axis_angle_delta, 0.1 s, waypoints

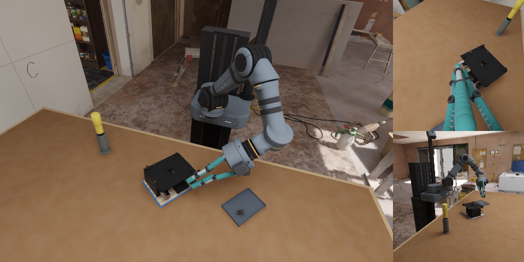R 580 44 150, 34 -73 -60, -49 -68 55, 15. Base. Camera 998 124 704, -76 -16 -63, -26 96 8

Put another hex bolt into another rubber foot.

position: 0.5 -3.0 0.2; rotation: -0.64 -0.73 -0.25 9.8; gripper: 1.0
base: 0.0 0.0 0.0
